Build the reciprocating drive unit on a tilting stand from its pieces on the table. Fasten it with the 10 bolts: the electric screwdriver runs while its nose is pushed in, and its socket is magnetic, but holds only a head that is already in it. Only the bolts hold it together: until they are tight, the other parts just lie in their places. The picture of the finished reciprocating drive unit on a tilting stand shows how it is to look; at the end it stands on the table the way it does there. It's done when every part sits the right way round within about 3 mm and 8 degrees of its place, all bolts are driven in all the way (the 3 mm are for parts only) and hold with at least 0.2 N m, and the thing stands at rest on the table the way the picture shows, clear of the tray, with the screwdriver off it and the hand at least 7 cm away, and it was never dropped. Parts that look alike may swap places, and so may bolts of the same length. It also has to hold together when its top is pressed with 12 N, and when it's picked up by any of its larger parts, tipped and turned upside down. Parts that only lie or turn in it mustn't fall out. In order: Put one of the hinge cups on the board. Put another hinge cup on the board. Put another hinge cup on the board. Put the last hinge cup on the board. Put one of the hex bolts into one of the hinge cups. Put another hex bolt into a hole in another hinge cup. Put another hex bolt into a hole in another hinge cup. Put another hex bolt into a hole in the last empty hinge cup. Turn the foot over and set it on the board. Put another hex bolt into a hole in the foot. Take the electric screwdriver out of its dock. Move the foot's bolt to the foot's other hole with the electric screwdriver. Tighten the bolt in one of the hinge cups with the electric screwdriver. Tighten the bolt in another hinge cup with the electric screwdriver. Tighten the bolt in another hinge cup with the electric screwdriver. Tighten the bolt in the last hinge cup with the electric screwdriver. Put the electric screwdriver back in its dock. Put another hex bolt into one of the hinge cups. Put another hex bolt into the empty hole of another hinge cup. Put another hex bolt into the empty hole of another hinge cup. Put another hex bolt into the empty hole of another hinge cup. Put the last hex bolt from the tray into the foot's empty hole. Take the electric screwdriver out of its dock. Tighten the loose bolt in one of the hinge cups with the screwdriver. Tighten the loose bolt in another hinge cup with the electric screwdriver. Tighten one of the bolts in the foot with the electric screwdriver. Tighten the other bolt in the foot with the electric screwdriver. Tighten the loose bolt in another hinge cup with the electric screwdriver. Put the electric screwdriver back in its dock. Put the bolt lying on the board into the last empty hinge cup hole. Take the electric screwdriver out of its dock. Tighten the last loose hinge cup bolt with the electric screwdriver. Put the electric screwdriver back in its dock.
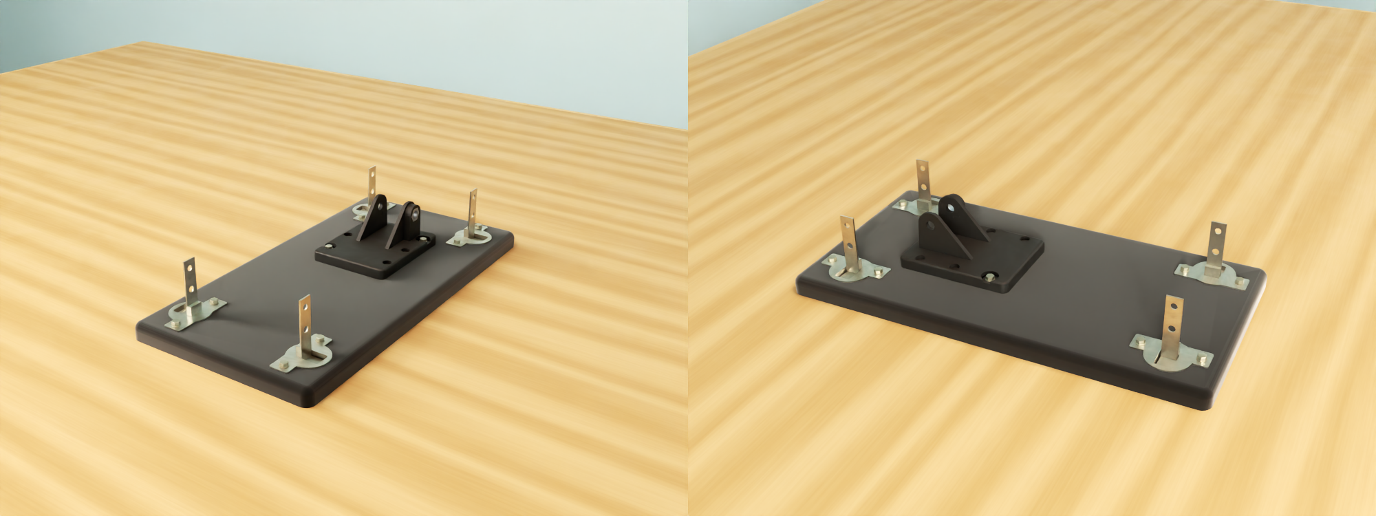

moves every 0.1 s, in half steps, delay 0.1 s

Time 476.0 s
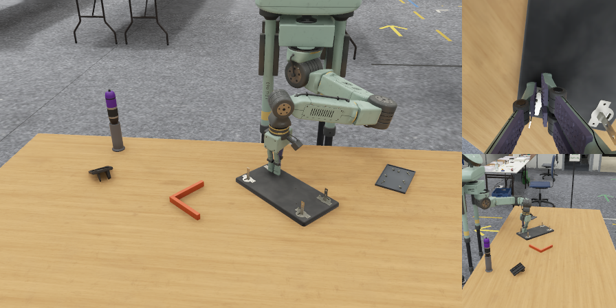C531 R539691551499599512434509425006e624649570

hold
hold
hold
hold
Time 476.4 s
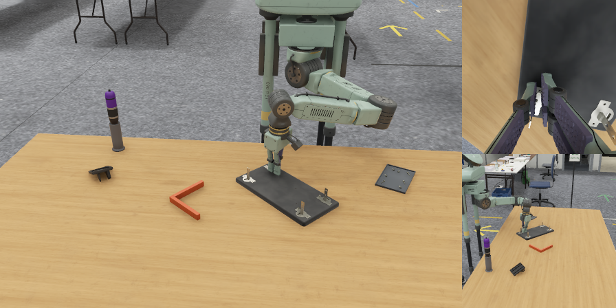C531 R539691551499599512434509425006e624649570

R500502500500500500514
R500502500500500500504
hold
R499500498e504492501
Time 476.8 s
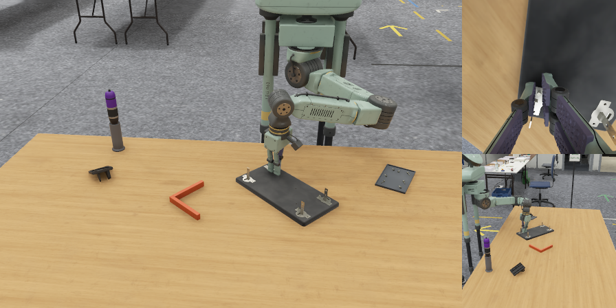C531 R539691551499599512434508425010e624649570

R500496498e506480501
R500484498e506460501
R499470498e506440501
R499450498e506424501
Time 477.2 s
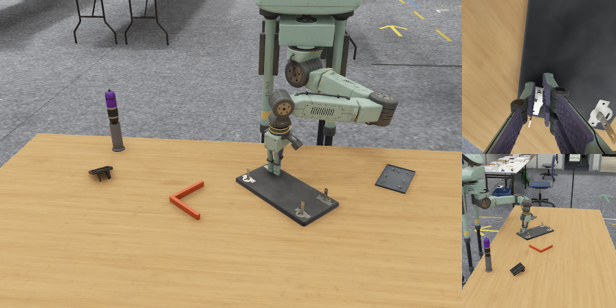C531 R539689551500599512434509425010e624642570

R504436501500500502505e505432503
R516438500500502502500e515434516
R533448498500506502500e526442529
R563470495498512501497
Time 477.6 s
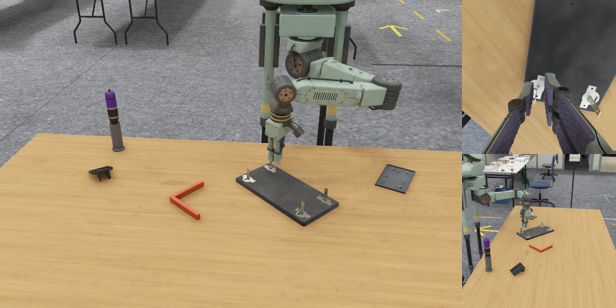C531 R541677551499599511433508426015e628628572

R586486492498516501500e559498560
R603502492498520501500e566486574
R609510492498520501500e567486580
R608510489496520501500
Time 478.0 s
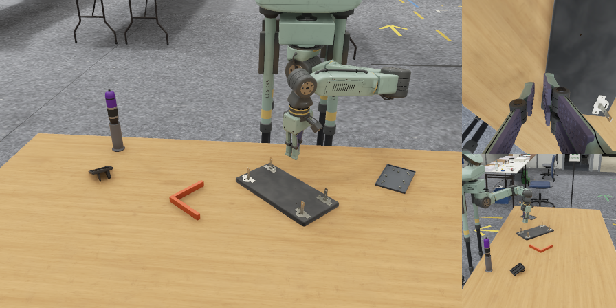C531 R559675549499600509425505434012e641626586

R608514487496520501500e554520573
R611516486496520499500
R612512487496520499500e541504574
R609508486496520499500e535482575
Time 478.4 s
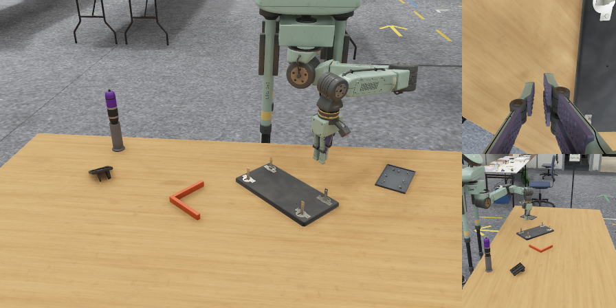C531 R583678546499600506416502446012e651630601

R612510487496520499500e530486571
R611510486496520499500
R608510487496520499500e522518555
R610510488496522499500
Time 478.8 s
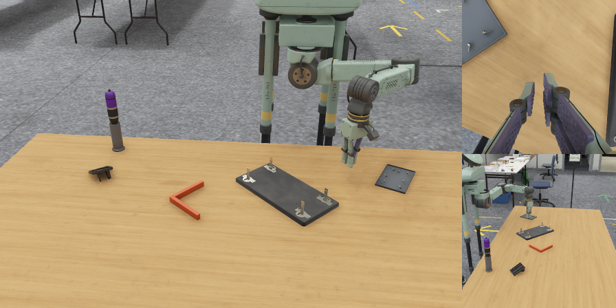C531 R606680543499600504409501459012e657630615

R612508487496522499500e515512547
R610508488496520499500
R606512489496518499500
R599516491496518499500e507514531
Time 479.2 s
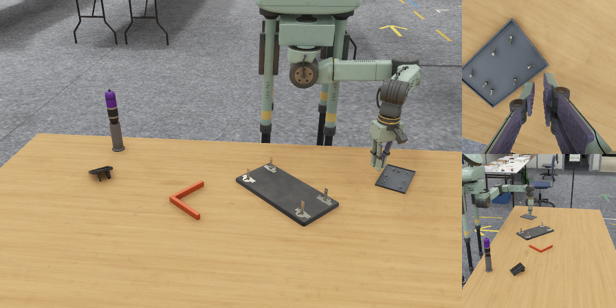C531 R629682540499600501404500473012e660633623

R586518494496516499500
R559524496498512500500
R530530497498506500500
R511528499
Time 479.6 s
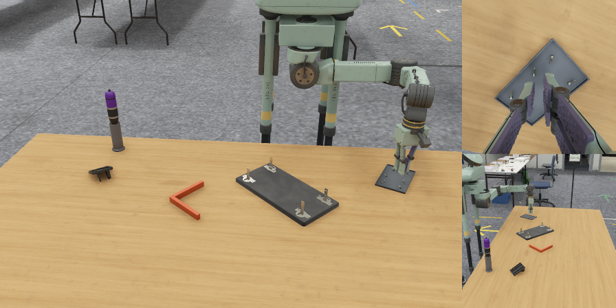C531 R642687539499600500402499481012e661637627

R502516500
hold
R498502500
hold
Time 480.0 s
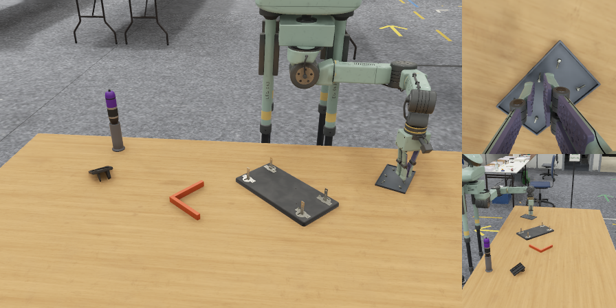C531 R642689539499600500402499481012e661638627

hold
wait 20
R500502500
R500506500
R500512502500502500500
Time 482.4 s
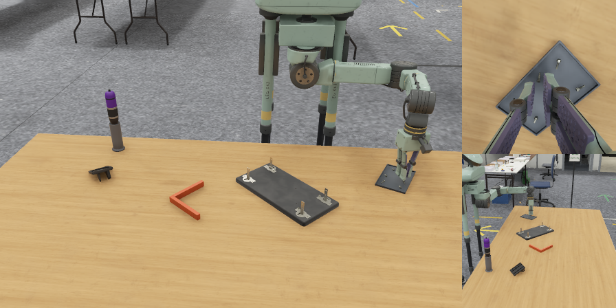C531 R642689539499600500402499481012e661638627

R500518502
R500522502e501504502
R500518502
R500510500
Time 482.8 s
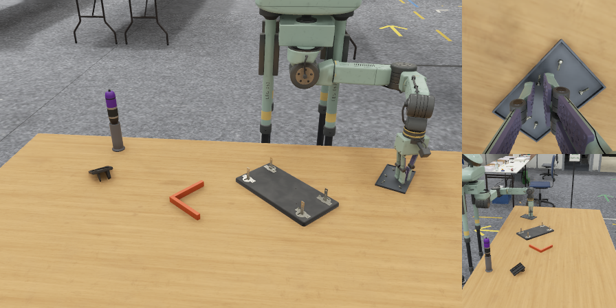C531 R642693540499600500402499482012e661639628

R500504500
hold
R502500500500502498488
hold
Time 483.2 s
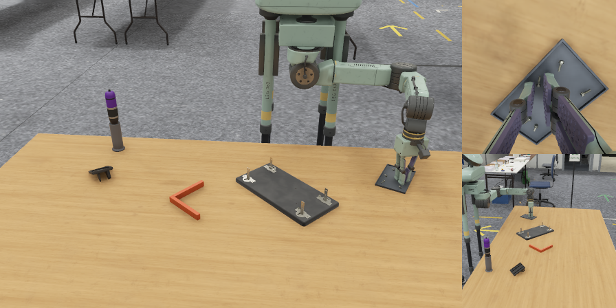C531 R642694540500600500402500482008e661639628

R500500500500500500500
hold
hold
hold
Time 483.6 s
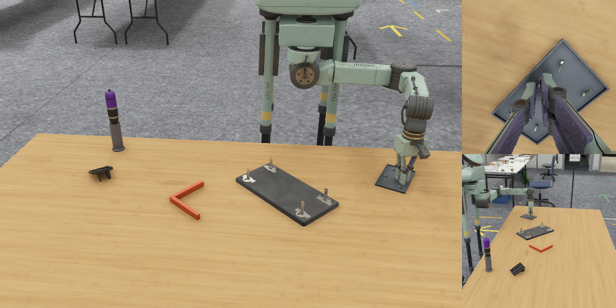C531 R642694540500600500402500482006e661639628

hold
hold
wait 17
R500498500
R500490500
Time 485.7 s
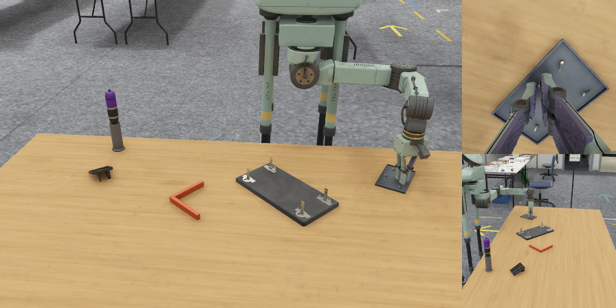C531 R642694540500600500402500482006e661639628

R498476500
R492462498
R472456497500504500500
R448454495500508500500
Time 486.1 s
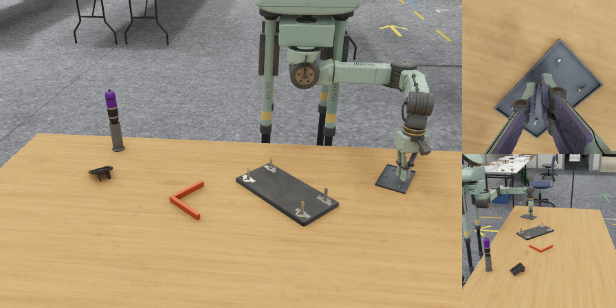C531 R640687539500600499401500483006e661637627

R423460495502510500500e493472471
R404462495502512500500
R396466495500514500500
R396464497500514502500e486478455
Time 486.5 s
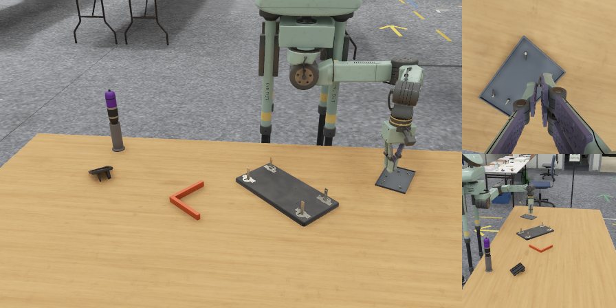C531 R624680539500600500401500490006e659632620

R393468498500514502500
R393472498500514500500
R396480497502514500500e476482440
R394484496502514500500
